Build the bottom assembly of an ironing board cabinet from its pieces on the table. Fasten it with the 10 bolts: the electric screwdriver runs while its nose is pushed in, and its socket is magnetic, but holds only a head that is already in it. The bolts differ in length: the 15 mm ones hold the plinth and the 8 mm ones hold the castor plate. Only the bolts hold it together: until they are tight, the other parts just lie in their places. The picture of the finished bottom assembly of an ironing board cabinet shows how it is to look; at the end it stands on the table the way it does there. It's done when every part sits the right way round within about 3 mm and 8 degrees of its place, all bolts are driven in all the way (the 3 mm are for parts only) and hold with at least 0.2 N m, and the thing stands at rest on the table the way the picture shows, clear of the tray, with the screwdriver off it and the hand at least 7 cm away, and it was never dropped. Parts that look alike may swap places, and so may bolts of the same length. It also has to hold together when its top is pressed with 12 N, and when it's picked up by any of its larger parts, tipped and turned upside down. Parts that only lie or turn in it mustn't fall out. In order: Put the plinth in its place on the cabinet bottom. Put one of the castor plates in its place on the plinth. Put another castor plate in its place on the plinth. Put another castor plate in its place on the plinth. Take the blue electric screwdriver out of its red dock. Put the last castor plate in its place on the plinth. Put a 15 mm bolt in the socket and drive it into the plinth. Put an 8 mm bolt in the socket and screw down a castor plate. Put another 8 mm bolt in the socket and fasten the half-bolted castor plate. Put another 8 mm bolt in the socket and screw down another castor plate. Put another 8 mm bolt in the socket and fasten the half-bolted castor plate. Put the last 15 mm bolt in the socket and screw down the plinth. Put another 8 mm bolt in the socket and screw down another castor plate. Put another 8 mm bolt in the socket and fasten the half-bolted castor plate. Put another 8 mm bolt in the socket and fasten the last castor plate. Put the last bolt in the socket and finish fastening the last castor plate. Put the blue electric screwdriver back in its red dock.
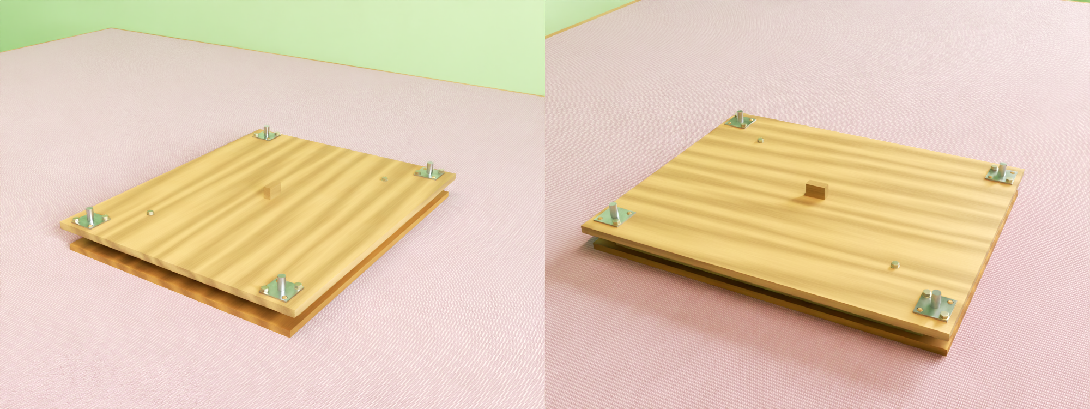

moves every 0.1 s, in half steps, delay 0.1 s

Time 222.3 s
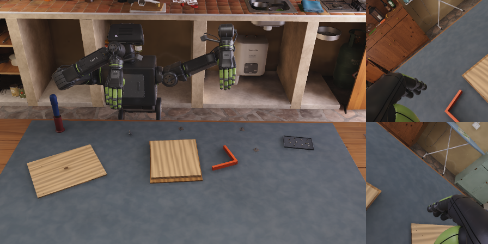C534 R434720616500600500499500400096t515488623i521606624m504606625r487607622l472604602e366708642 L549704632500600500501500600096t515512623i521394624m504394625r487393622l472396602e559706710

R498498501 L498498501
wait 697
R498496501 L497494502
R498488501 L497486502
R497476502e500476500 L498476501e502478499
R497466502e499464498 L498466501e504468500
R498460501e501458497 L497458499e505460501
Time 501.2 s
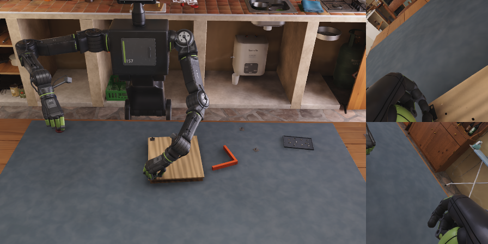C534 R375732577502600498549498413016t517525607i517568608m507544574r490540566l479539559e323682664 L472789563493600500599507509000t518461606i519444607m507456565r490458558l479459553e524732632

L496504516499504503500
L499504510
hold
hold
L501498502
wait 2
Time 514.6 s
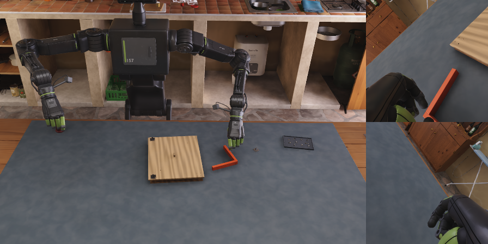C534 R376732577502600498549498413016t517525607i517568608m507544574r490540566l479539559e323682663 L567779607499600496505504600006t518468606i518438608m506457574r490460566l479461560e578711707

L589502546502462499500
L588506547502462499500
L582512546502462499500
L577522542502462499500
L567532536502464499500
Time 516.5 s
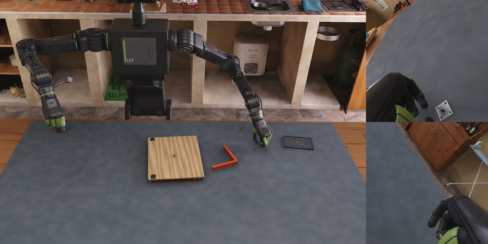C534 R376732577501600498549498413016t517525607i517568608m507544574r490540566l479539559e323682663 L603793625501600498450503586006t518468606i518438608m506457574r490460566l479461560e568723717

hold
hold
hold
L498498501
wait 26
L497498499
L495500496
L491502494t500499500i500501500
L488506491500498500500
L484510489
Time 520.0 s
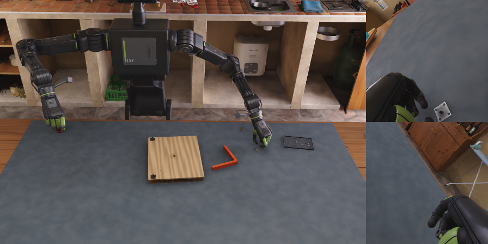C534 R376732577501600498549498413016t517525607i517568608m507544574r490540566l479539559e323682663 L602793624501600498450503586006t518468606i518438608m506457574r490460566l479461560e568723716

L487512489t500497499i501503498m500500498r500500498l500499498
L491514494m500500497r500500497l500500497
L496514498i500503499m500500497r500500497l501500497
L499512503m500500497r500500497l500500498
L499506503t500502501i500499501m500500502r500500502l500500502
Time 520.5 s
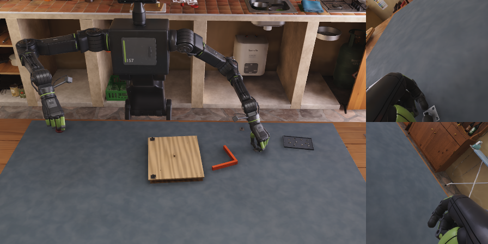C534 R376732577501600498549498413016t517525607i517568608m507544574r490540566l479539559e323682663 L599797622501600498449503586001t518465605i518441606m507457571r490460563l479461557e566727714

L498502501m500501503r500500502l500500502
L500500500i500498501
Lm500499502r500500502l500500502
hold
Ll500500501
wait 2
Lt499500501i499500501
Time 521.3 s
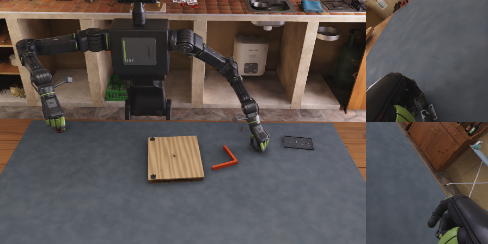C534 R376732577502600498549498413016t517525607i517568608m507544574r490540566l479539559e323682663 L599798622501600498449503586003t518466606i518440608m507456574r490460566l479461560e566728714

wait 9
Lt501500500
hold
Li500499500
Lt500501500
Lt500499499i500502499
L498498501t500497499i501504499m500500497r500500498l500500498
L498496501t500497499r500500497
Lm500500497l501500497
Lt500498499i500502499m500500497r500500497
Lm500500497r500500497l500500498
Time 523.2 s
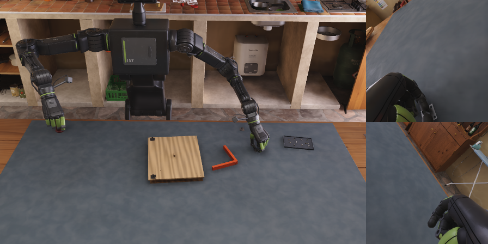C534 R376732577501600498549498413016t517525607i517568608m507544574r490540566l479539559e323682663 L599798622501600498449503586000t518463605i519443607m507456571r490460563l479461557e566728714

Lm500500497r500500497l500500498
Lm500500497r500500497l500500498
Li500502500m500500497r500499498l500499498
Lt500498500
Lr499499499l500499499
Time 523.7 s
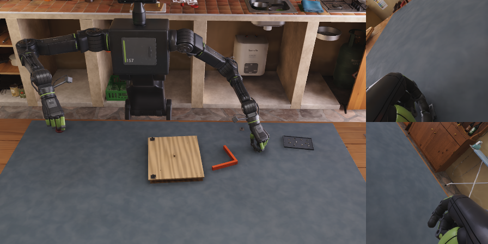C534 R376732577501600498549498413016t517525607i517568608m507544574r490540566l479539559e323682663 L599798622501600498449503586000t518463605i519444607m507456566r491459559l479460554e566728714

Lr499499499
Li500502499
Lt500497499
L501496502
L501494502
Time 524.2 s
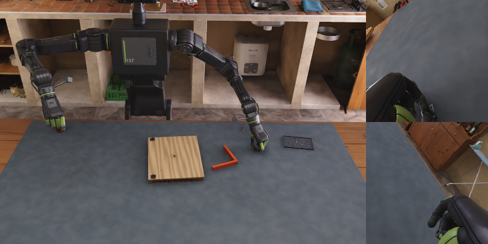C534 R376732577501600498549498413016t517525607i517568608m507544574r490540566l479539559e323682663 L599798622501600498449503586000t518462605i519444607m507456565r490458558l479459553e566728714

L498486501i500503499
L498476501
L498464501
L498456501
L499460503
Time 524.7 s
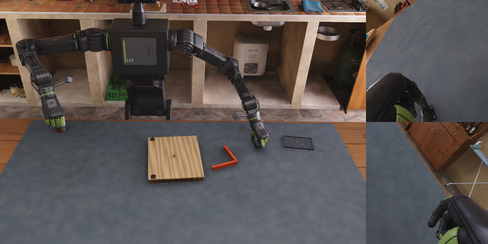C534 R376732577501600498549498413016t517525607i517568608m507544574r490540566l479539559e323682663 L599791622502600498449503586000t518462605i519444607m507456565r490458558l479459553e567725716

L501470502
L500482500
hold
hold
hold
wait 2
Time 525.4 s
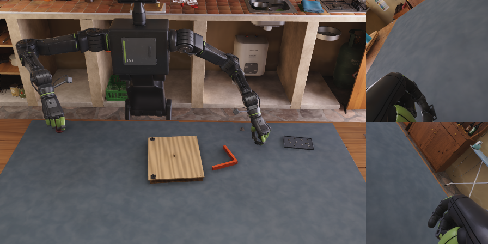C534 R376732577501600498549498413016t517525607i517568608m507544574r490540566l479539559e323682663 L599787622501600498449503586000t518462605i519444607m507456565r490458558l479459553e568723717

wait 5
Li501503498
hold
hold
hold
Li500503499
hold
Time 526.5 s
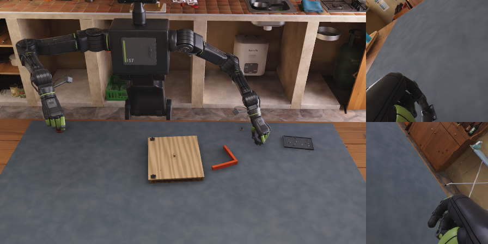C534 R376732577501600498549498413016t517525607i517568608m507544574r490540566l479539559e323682663 L599787622501600498449503586000t518462605i519445607m507456565r490458558l479459553e568723717

hold
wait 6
L498496501
L496496498500504500500
L490494492500508500500
L479490485500516500500
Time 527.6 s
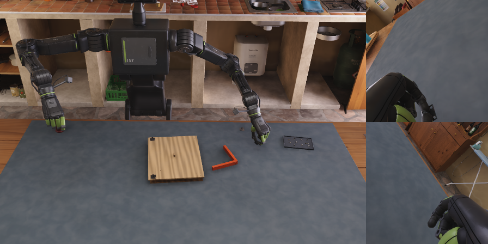C534 R376732577501600498549498413016t517525607i517568608m507544574r490540566l479539559e323682663 L598786621501600498451503587000t518462606i519445607m507456565r490458558l479459553e569722716

L469484477500524500500
L461484470500532500500
L453484465498540501500
L447488460498544501500e536458466
L444490454497544499500
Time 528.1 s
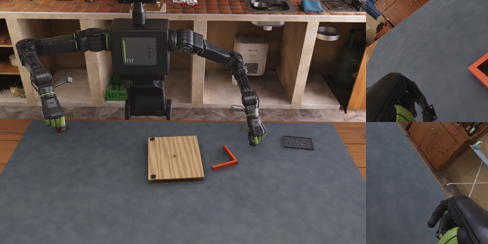C534 R376732577501600498549498413016t517525607i517568608m507544574r490540566l479539559e323682663 L588783614501600497477503597000t518462606i519445607m507456565r490458558l479459553e576714710

L441492454498544501500
L440494452498546501500
L440496452498546501500
L443496453497546502500
L442496456497546502500
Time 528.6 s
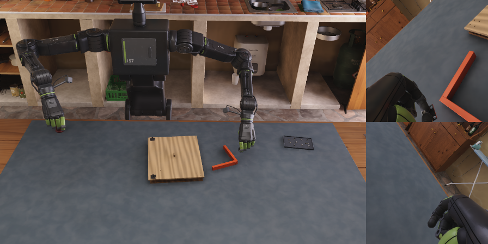C534 R376732577501600498549498413016t517525607i517568608m507544574r490540566l479539559e323682663 L572782601499600497519503598000t518462606i519445607m507456565r490458558l479459553e581709695

L441498454498546501500
L439498453498546501500
L438496451497548502500
L439496450498548501500
L440498452498546501500
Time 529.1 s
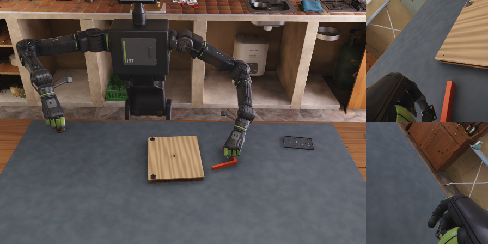C534 R376732577501600498549498413016t517525607i517568608m507544574r490540566l479539559e323682663 L556782588496600496559505580000t518462606i519445607m507456565r490458558l479459553e574721679

L440498452498546501500
L439498453499546503500i501503498
L439498453499546503500
L440500455498546501500
L442502456498546501500
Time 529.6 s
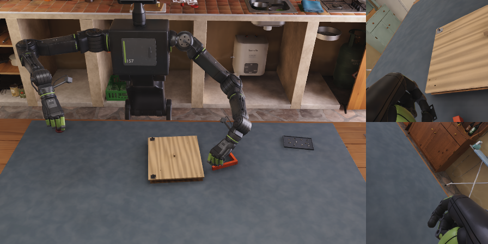C534 R376732577501600498549498413016t517525607i517568608m507544574r490540566l479539559e323682663 L541783576493600498585507552000t518462606i519445607m507456565r490458558l479459553e564727660

L445506456500544500500
L451510462500538500500
L459512471500532500500t501498500
L471512480498522501500
L483510487497514499500
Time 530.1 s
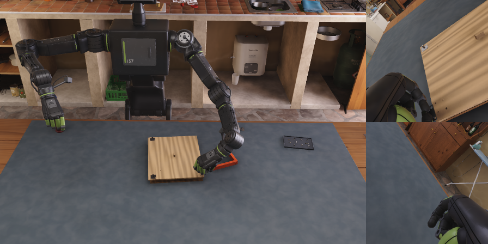C534 R375732577502600498549498413016t517525607i517568608m507544574r490540566l479539559e323682664 L526786564492600501599508514000t518462606i519445607m507456565r490458558l479459553e545723634

L492508495499508498500t500497499
L497504499
L499502503
hold
hold
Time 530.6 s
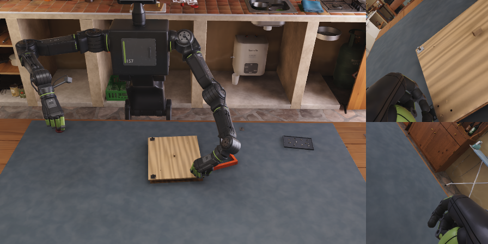C534 R375732577502600498549498413016t517525607i517568608m507544574r490540566l479539559e323682664 L524788563492600501599508509000t518462606i519445607m507456565r490458558l479459553e541722631

hold
hold
hold
hold
Li500503499
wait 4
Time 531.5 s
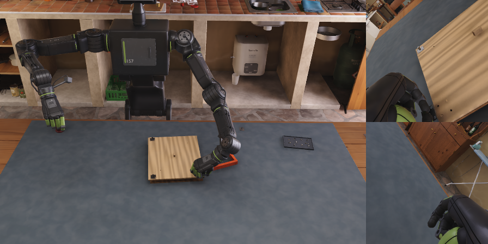C534 R375732577502600498549498413016t517525607i517568608m507544574r490540566l479539559e323682664 L524788563492600501599508509000t518462606i519445608m507456565r490458558l479459553e541722631

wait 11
Lt501497498
hold
hold
hold
L499498505t500497499
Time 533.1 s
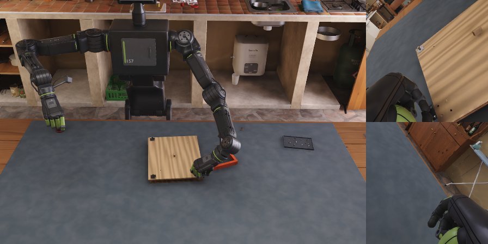C534 R375732577502600498549498413016t517525607i517568608m507544574r490540566l479539559e323682664 L524788563492600501599508509000t518462606i519445608m507456565r490458558l479459553e541722631

L499498510
L499500517500502500500
L494504525497504499500
L495504526497504499500
L496504524498504501500
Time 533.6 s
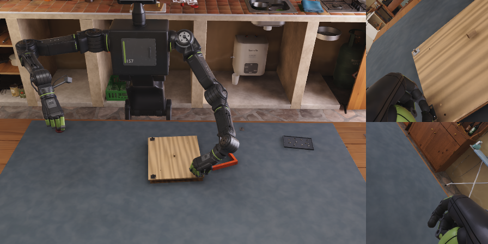C534 R375732577502600498549498413016t517525607i517568608m507544574r490540566l479539559e323682664 L524789567493600500600507507000t518462606i519445608m507456565r490458558l479459553e545726637

L498504515
hold
L499500503
hold
hold
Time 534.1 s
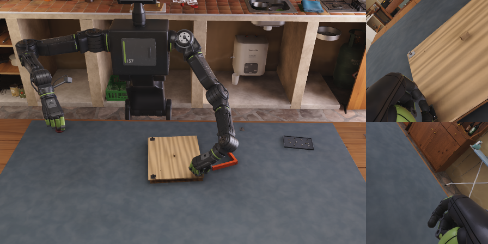C534 R375732577502600498549498413016t517525607i517568608m507544574r490540566l479539559e323682664 L523790569492600499600508506000t518462606i519445608m507456565r490458558l479459553e546727639

hold
hold
L502498503499500498500
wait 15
L499498503500502500500
L498500501
hold
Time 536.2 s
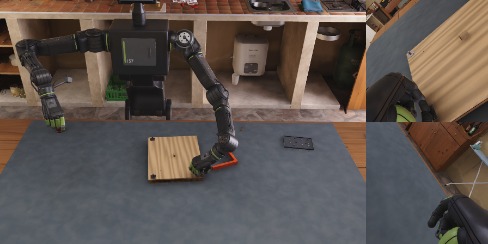C534 R375732577502600498549498413016t517525607i517568608m507544574r490540566l479539559e323682664 L523790569493600499600507505000t518462606i519445608m507456565r490458558l479459553e546727639

L501500502
Lt500499500i500501500
Lt500501500i500499500
L501498502t500503500i500497500
hold
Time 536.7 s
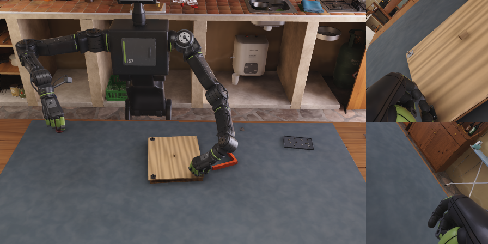C534 R375732577502600498549498413016t517525607i517568608m507544574r490540566l479539559e323682664 L523790569493600499600507505000t518463606i519444608m507456565r490458558l479459553e546727639

hold
Lt500501500i499498500m500500504r500501503l500501503
L501492502t500501500m500500506r501502504l500502503
L501486502t500503500i500497500m500500506r500501506l500501505
L502478496i500498500m499500505
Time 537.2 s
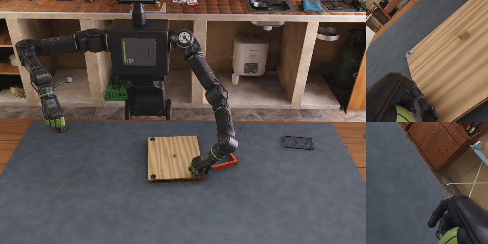C534 R375732577502600498549498413016t517525607i517568608m507544574r490540566l479539559e323682664 L523790569493600499600507505002t518465606i518440608m507456569r490459561l479461555e546727638

L504476491i500498500m499500502r500500503l500500503
L506478487m500500502
L504484488r500500501
L502490492
hold
